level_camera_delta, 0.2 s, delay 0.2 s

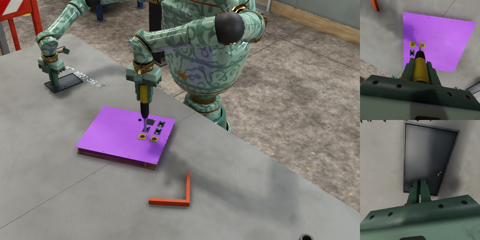R -533 957 1435, -1 100 0, 89 0 -45, 6. L -93 762 1069, 1 100 1, -94 0 35, 30. Base. Camera 972, 3 63 78, 100 -4 0

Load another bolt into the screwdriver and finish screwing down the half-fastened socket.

R500501498500500500505 L500499500500500500490 B500500500
